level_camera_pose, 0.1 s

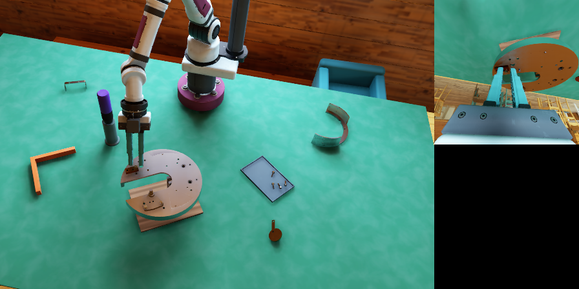R -158 909 670, 1 89 -46, 100 1 4, 16. Camera 1042, 6 77 63, 100 -7 0
R460727418501589454600501504016

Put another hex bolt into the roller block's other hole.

R461723420501589454600501504016
